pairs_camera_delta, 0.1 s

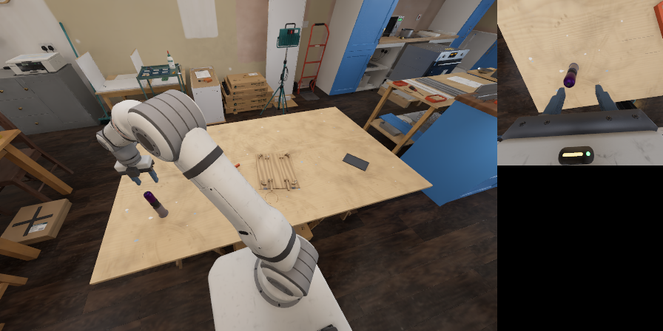R -420 63 687, 0 67 74, 98 -14 13, 58. Base. Head -19 48. Camera 824, 0 -67 -74

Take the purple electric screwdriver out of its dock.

position x=-24 y=+28 z=+12 rotation rx=+0.0 ry=-2.4 rz=-1.8 | base forward=+0 left=+0 turn_left=+0.0 | head pan=+0.2 tilt=+0.0
